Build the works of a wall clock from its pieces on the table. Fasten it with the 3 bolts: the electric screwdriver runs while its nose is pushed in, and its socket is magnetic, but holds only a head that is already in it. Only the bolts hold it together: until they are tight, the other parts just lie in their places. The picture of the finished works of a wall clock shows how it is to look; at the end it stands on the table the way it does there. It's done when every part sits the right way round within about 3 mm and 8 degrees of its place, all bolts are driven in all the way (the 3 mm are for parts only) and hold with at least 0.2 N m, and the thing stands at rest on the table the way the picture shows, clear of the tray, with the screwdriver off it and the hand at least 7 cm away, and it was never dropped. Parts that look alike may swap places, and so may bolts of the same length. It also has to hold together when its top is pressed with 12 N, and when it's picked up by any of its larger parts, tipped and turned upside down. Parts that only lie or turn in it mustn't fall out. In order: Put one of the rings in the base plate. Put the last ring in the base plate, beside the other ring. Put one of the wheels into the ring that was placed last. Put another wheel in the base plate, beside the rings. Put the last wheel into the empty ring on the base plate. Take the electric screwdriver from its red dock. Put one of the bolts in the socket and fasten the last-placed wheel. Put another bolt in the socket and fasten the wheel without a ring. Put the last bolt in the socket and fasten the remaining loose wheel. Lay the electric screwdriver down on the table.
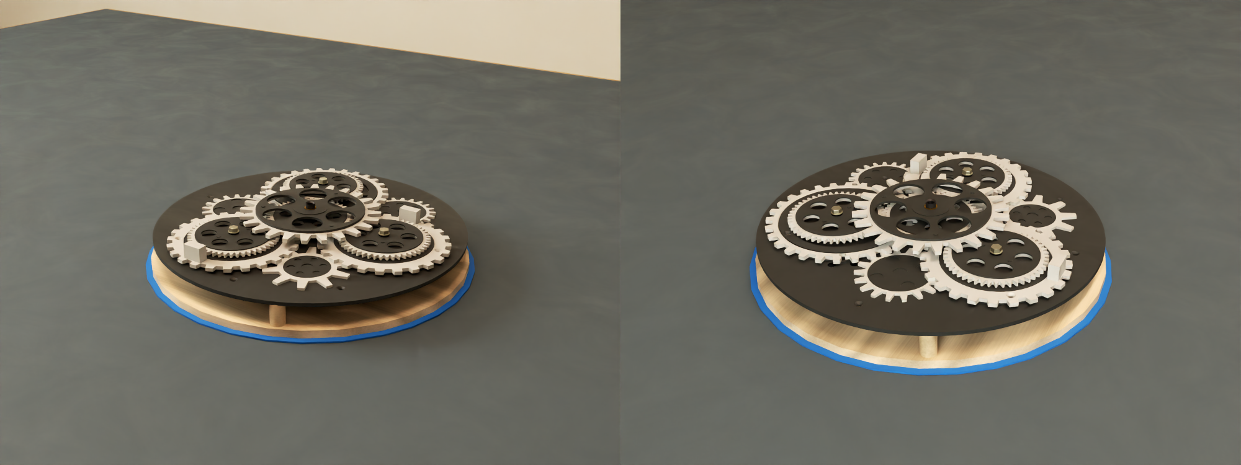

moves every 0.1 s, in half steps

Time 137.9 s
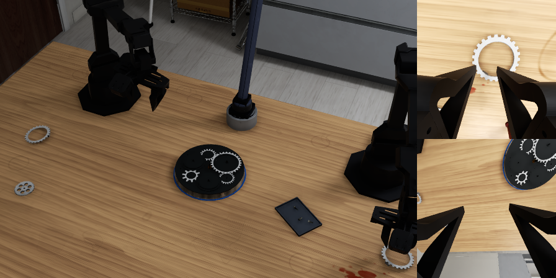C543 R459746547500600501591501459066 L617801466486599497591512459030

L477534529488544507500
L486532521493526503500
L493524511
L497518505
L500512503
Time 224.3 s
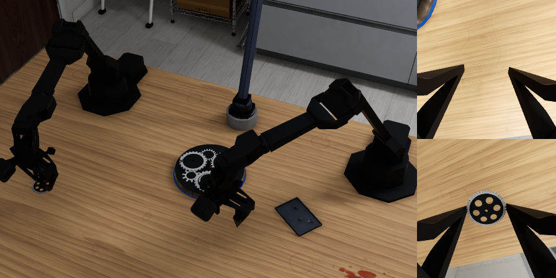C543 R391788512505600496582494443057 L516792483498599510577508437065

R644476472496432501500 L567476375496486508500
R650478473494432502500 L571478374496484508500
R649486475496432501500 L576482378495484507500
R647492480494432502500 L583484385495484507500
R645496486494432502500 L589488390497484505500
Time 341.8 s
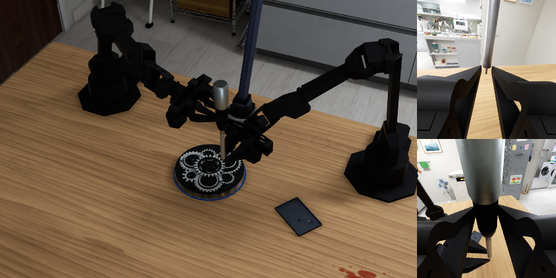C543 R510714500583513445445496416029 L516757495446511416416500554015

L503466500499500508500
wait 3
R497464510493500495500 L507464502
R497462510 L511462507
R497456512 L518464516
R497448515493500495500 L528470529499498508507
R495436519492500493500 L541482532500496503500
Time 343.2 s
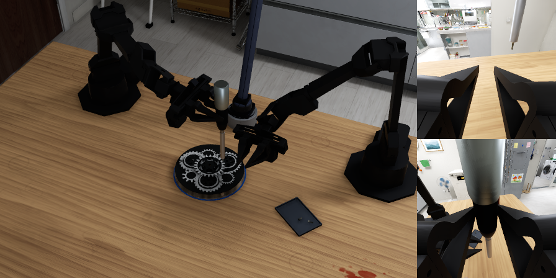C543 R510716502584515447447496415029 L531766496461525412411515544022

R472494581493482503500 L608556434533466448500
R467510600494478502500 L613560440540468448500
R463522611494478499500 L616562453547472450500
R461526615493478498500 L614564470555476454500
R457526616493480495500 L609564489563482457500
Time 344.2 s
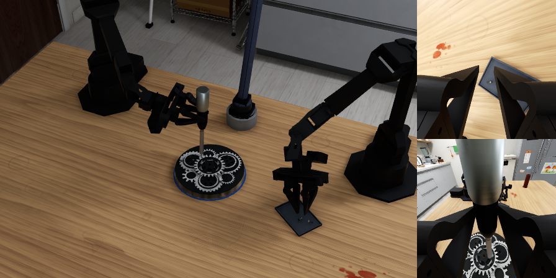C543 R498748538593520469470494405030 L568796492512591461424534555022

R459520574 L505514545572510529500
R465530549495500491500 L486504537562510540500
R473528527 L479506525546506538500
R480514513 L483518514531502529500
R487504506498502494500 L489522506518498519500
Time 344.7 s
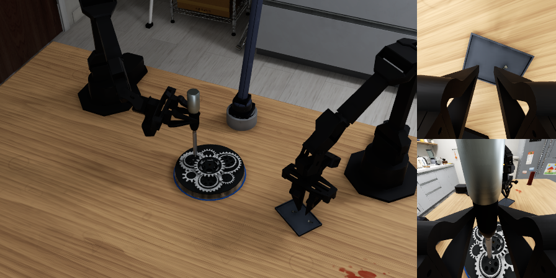C543 R493757546594517470471493405029 L567800499493600497426497567022

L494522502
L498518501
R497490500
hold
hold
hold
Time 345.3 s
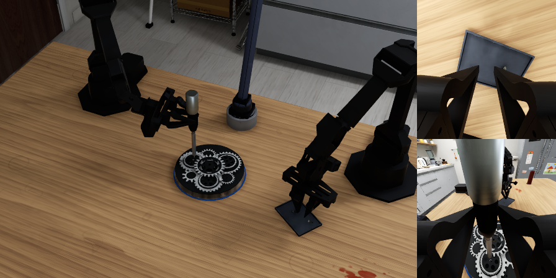C543 R492758546594517470470494405029 L566803499491600500425493566022

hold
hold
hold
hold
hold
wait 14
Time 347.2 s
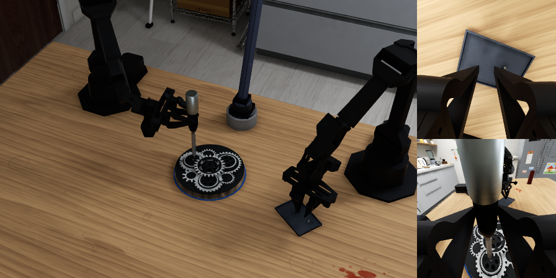C543 R492759546594517470470494405029 L566803499491600500425493566022

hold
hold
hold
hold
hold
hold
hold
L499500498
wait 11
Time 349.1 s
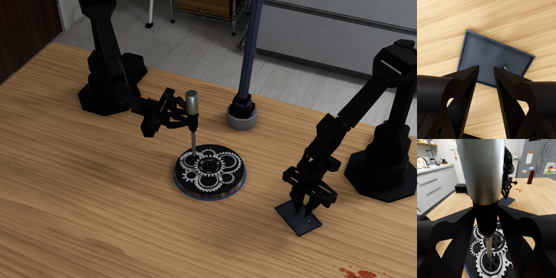C543 R492759546594517470470494405029 L566803499491600500425493566022

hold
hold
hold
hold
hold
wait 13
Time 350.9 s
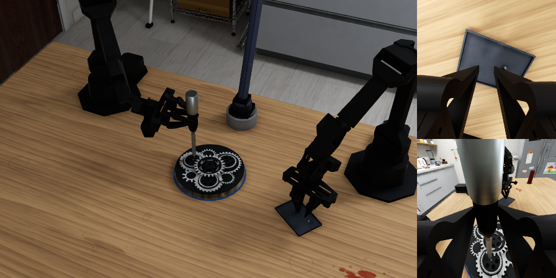C543 R492759546594517470470494405029 L566803499491600500425493566022

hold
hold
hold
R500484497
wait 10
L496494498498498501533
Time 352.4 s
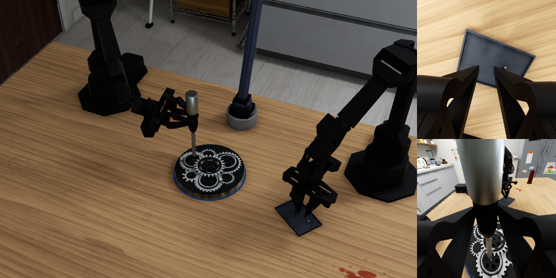C543 R492759546594517470470494405029 L566803499491600500425493566022

R499486496 L491476502498494504500
R496488495 L485456510499488506540
R495492494 L484436525504478505500
R492496493 L485422535507470502500
R493498495 L488428540508468501500
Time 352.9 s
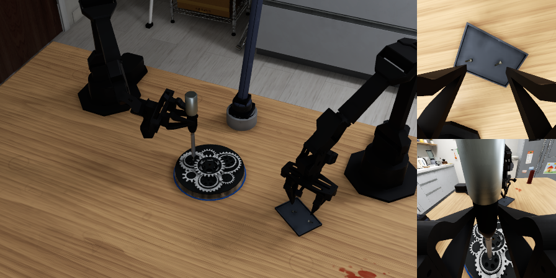C543 R492759546594517470470494405029 L566800502492600502420493559058

R495496497 L493446536509474498500
R496494498 L498476527506482498500
R498490497 L501498517505490496500
R499486493 L499504508
R501482489
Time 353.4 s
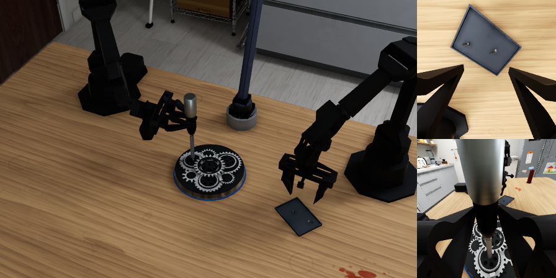C543 R491761546594517470470494405029 L566795508496600507411493546066

R504480489 L501504504502500499500
R507478489
R507468492
R505460496
R500462500
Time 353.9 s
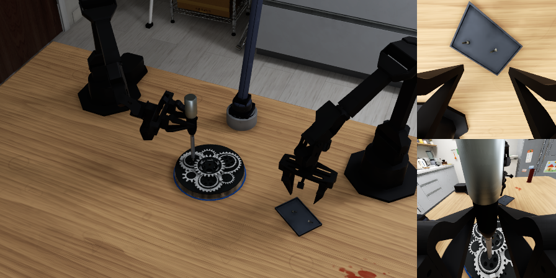C543 R491761545594518470470496405029 L567796508496600507411493546066

R495464504
R496472501
R496480501
R500482503
R501484502
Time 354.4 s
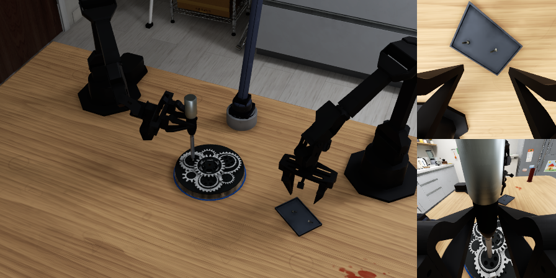C543 R491761545594518470470495405029 L567796508496600507411493546066

R502478499
R499472496
R495468497
R494468499
R496472501
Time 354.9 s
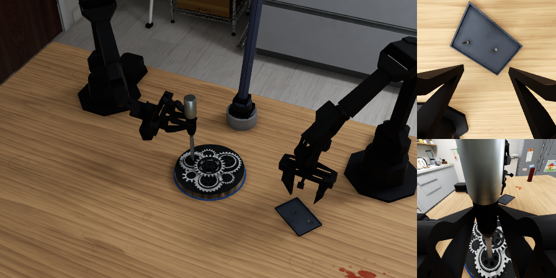C543 R491761545594518470470496405029 L567796508496600507411493546066

R495480504
R495488504
R493494503
R493494501
R494494499
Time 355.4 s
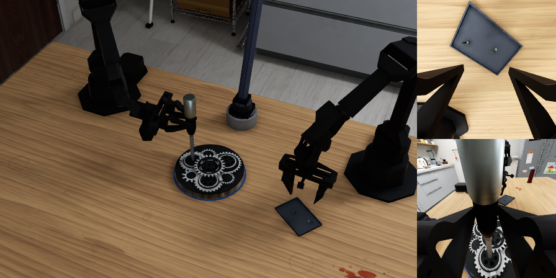C543 R491762546594517470470494405029 L567796508496600507411493546066

hold
hold
R498492497
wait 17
L498498501500500500488
R498492497 L498500501500496500500
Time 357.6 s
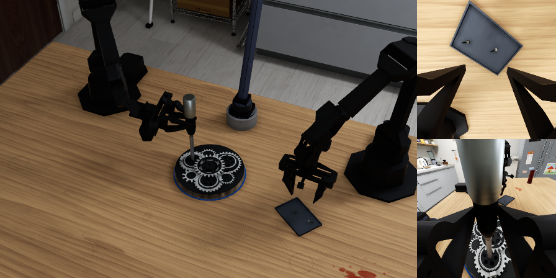C543 R491762546594516470470493405029 L567796508497600508411493546056

R498494497 L500500500502490499481
R499498498 L500502500502474499500
R500506500500500500500 L500502500503456498485
R500510500501500502500 L500502497502438496500
R501514502 L499502496502426496489
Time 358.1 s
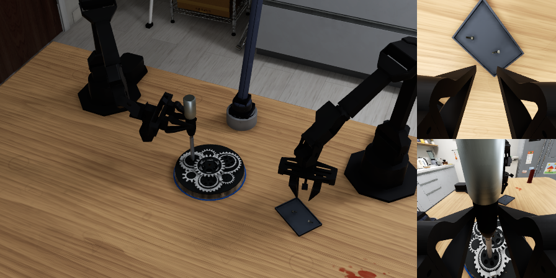C543 R491763546594516470470494405029 L567796508497600508402495521026

R498520501504500502500 L499504496503420495500
R500524503505500503500 L499504496503418495500
R498528504 L498504497505418496500
R498532507505500506500 L498504497505416496500
R496534508 L496504498505416496500
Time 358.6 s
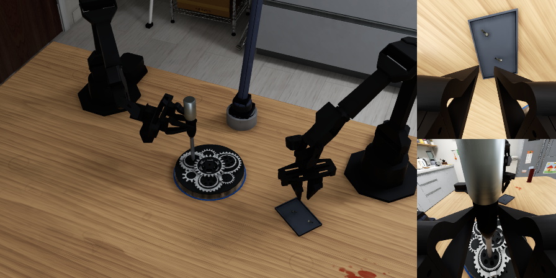C543 R491764546594516469470494405029 L566796508495600508407499464022

R496536508506498508500 L496506498503416495500
R496536508506498508500 L496506498503416495500
L495504497503418495500
R497534505 L495504497505418496500
L495504497505418496500
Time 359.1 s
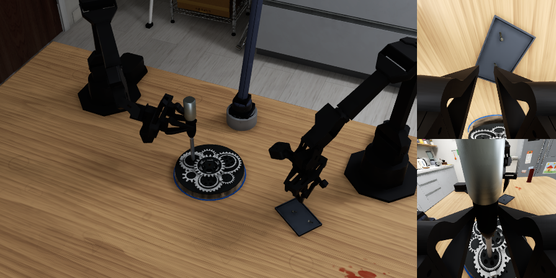C543 R491764546594516469470494405029 L566797507495600508438503422022

L496504495505416496500
L498502497505416496500
L498502497505416496500
R496532508 L498502497505416496500
R498532507507498505500 L498502497505416496500
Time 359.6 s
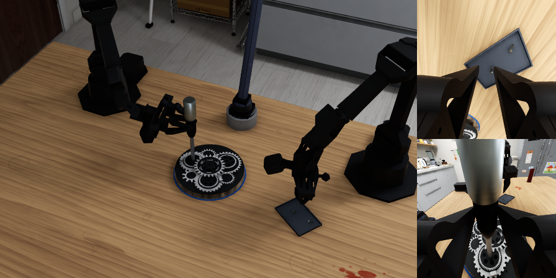C543 R491764546594516469470494405029 L565798507493599508498508400022

L498502497505416496500
L498504497506418495500
R498532507 L498502497506418495500
L498504497507418497500
R498534507 L496502495506416498500
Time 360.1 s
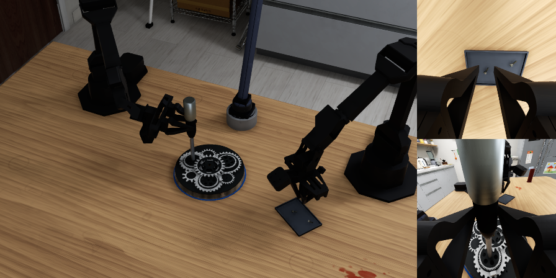C543 R491764546594516469470494405029 L565798507492599508554511416022

L498504494506416498500
L498504494506416495500
L499504496506416495500
L498504497507416497500
R499534506 L496502495507418497500
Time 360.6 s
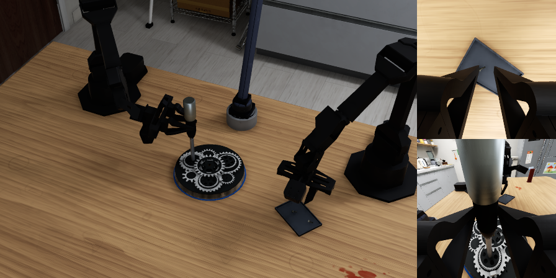C543 R491765546594516469470494405029 L565799506491599507592511461022

L495504497507418497500
L498504497507416497500
R499532508 L496502495507416497500
L498502497507416497500
R499532508 L499504496509418495500
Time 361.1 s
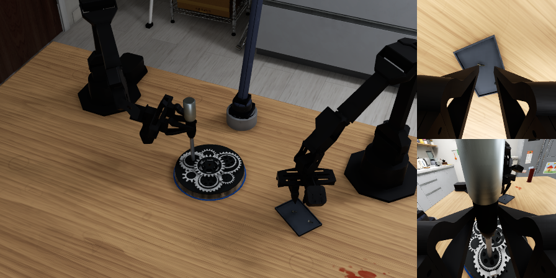C543 R491765546594516469470494405029 L564799506490599507599509514022

L499504496509418495500
L499504496509416495500
L496502495507416497500
L495502497507416497500
L495504497509418495500
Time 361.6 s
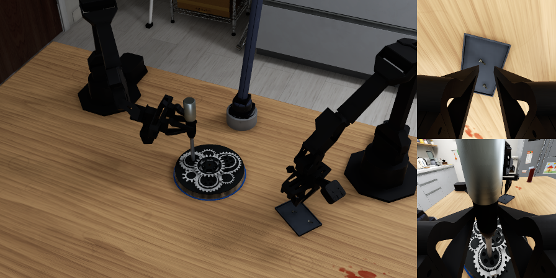C543 R491765546594516469470494405029 L564800505489599507570503571022

L496504498509418495500
L496502498510418497500
L496502495509418498500
L496504495509422498500
L498508494507430497500
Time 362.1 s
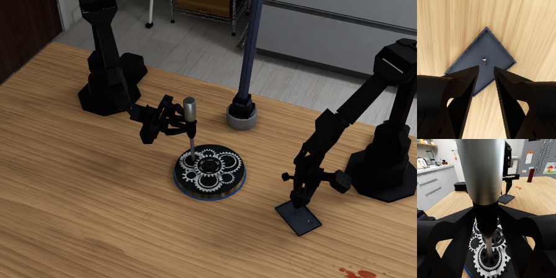C543 R491765546594516469470494405029 L563800504488599507521496598022

L499512496506444498500
L499516498504462499500
L500514500502478499500
L500510500
hold
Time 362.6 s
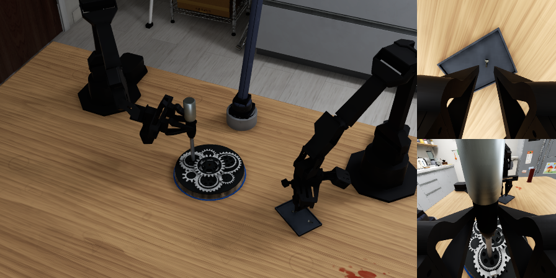C543 R491765546594516469470494405029 L563803504488599507499493600022

hold
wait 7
L498502501500500500492
R497522500510498503500 L498504501
R494508487512498498500 L498508501
R492496471519498492500 L497512502
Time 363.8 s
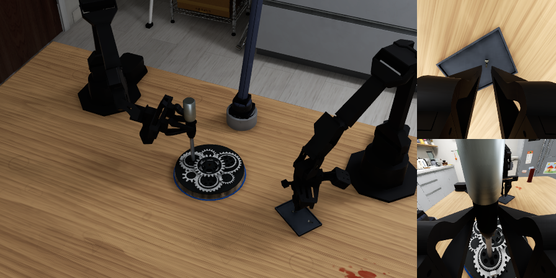C543 R490765546594516470470495405029 L563803504488599507499493600014

R489486458530498486500 L497520502
R487484449535498483500 L497522502
R485490443539498482500 L499520498
R485494443542498482500 L499516498
R484498441542498482500 L499512498
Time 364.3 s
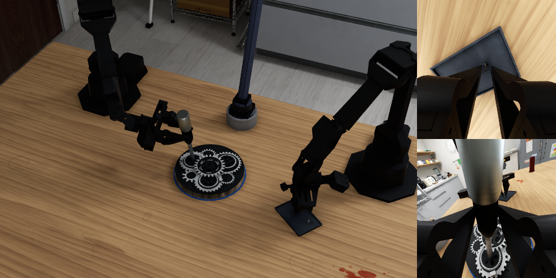C543 R488765537596514474471521406029 L563807504488599507499493600014

R486492444537498483500 L500510497
R486478447532498485500 L500508497
R489454458518498488500 L502504499
R492424468503498490500 L503498500
R495420481491498492500 L501496502
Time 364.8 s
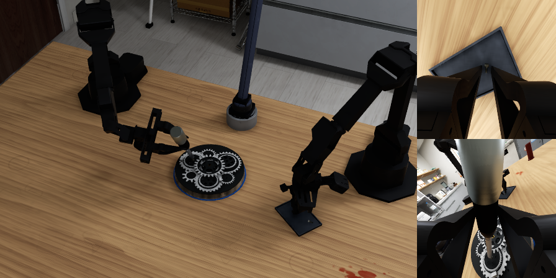C543 R485764528597512478475543414029 L563807504488599507499493600014

R497432490
hold
L503494500500500500486
hold
hold
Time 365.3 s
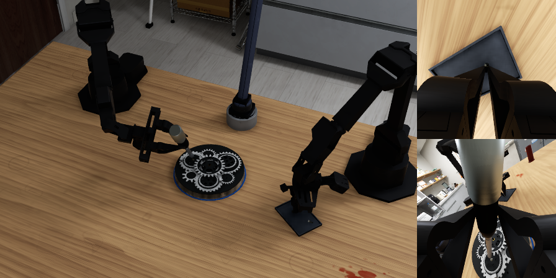C543 R485761527597511478476543413029 L563807504488599507499493600003

hold
L500494500
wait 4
L496496498
L493496495
L489482493
L487458493
L487442493
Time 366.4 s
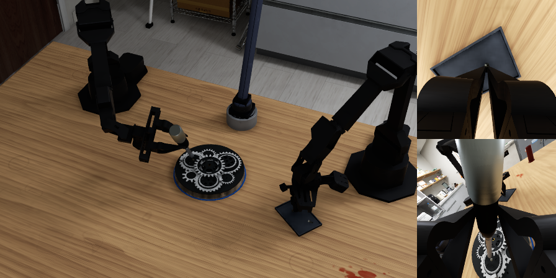C543 R485761527597511478476543413029 L563806504490599508499492600002

L488434494
L488436494
L488450494
L489462496
hold
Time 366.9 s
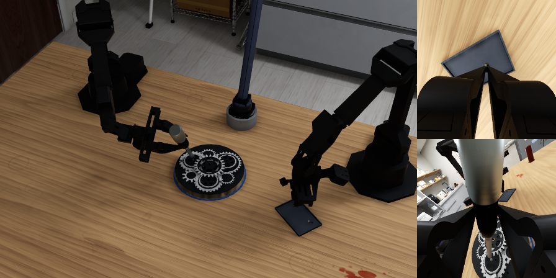C543 R485761527597511478476543413029 L563800504491599509499491600002

hold
hold
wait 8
L491480492492506509500
L494484489490514510500
L500492484485528507500
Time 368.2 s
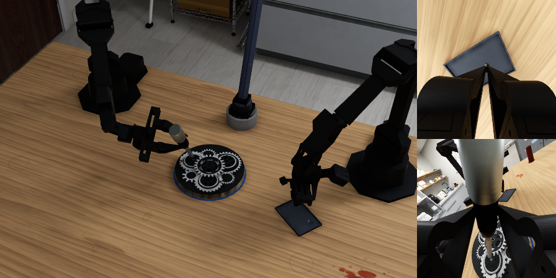C543 R485761527597511478476543413029 L562799504490599508501492600002

L511500481483544498500
L517498476481558492500
L520496474479570486500
L521494468479576483500
L518490465478580482500
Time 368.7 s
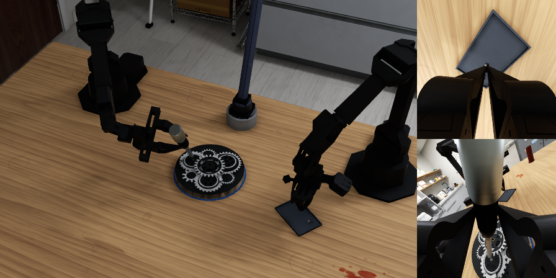C543 R485761527597511478476543413029 L566800499498600498544503590002

L514488460478580479500
L513486459480580478500
L512484457480578475500
L511482456482578474500
L511480453482578471500
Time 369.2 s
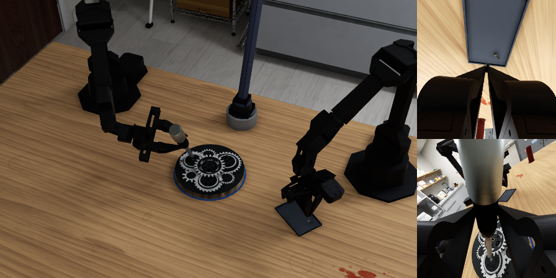C543 R485761527597511478476543413029 L570798492509598483585501552002

L511478453483578470500
L508476453482578468500
L505472452484576467500
L501470450484576464500
L498468450484574461500
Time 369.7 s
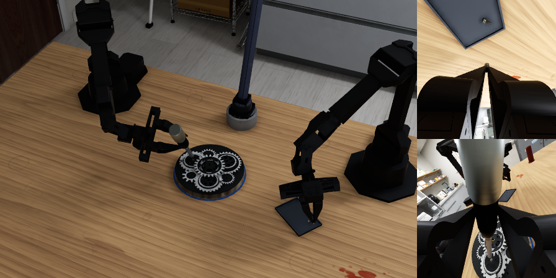C543 R485761527597511478476543413029 L573795483518592466598482502002

L498466450485574458500
L496464450486572457500
L496460450485570456500
L493456449487568454500
L490456449485568453500
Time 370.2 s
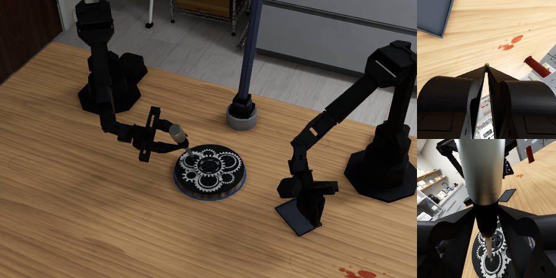C543 R485761527597511478476543413029 L573789474524582449578452459002

L490458449486566450500
L488462450486564447500
L484466451485562446500
L480466452485562443500
L478468453485562443500
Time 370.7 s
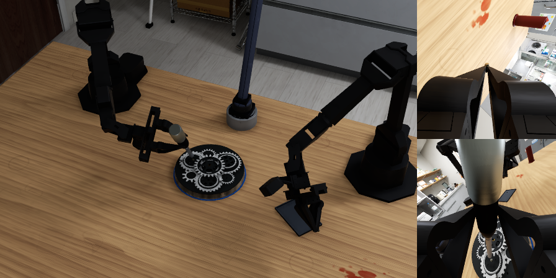C543 R485761527597511478476543413029 L572784465525568431531427439002

L473466457484560441500
L470466460485558440500
L466468463484556438500
L463468463484554438500
L458466464483554437500
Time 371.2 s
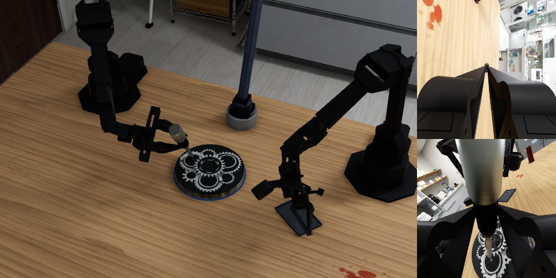C543 R485761527597511478476543413029 L567779458521552417473421444002

L457466468483552437500
L455462472482550435500
L452460475480550434500
L448462477479548435500
L445464480478546433500
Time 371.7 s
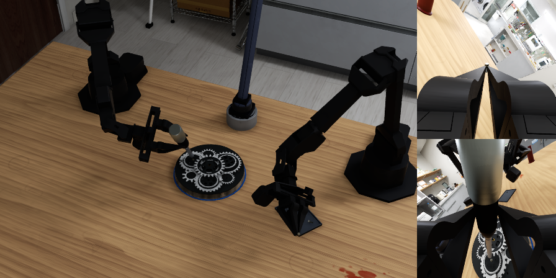C543 R485761527597511478476543413029 L559774453510535407425441470002

L441468483478544433500
L439470487476544432500
L438472490475542433500
L438472493473540434500
L443474497474534444500
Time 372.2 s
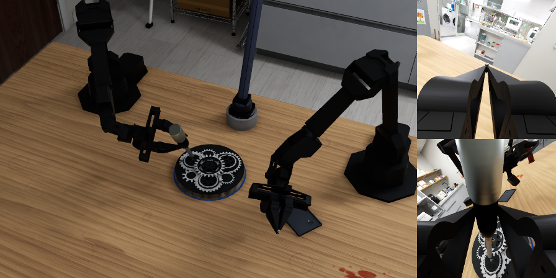C543 R485761527597511478476543413029 L549771452495520402402482502002

L450474499478528456500
L464478500483518472500
L477482500490512485500
L486486501492506493500
hold
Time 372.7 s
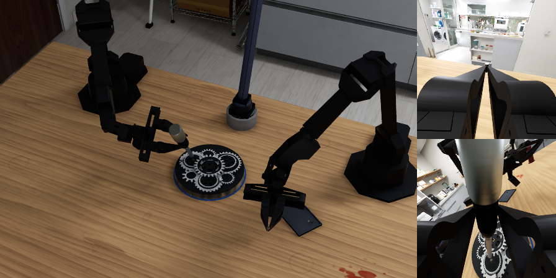C543 R485761527597511478476543413029 L544769452488514402401500512002

hold
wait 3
R500456500
R505462493492500499500 L493486503498502501500
R515470483493500503500 L486480511498504504500
R531460465489502512500 L473470527498508507500
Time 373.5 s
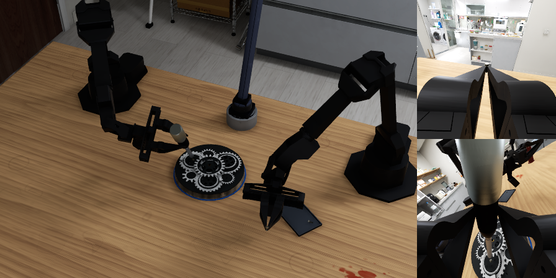C543 R486760526597513478475542413029 L543769453487513402401501514002

R548450449482504519500 L459456545497514510500
R563428434475508523500 L445452562497520510500
R570404424469512525500 L438448573497524510500
R571384423465516520500 L434454581499526508500
R569372427463518517500 L434460584499526508500
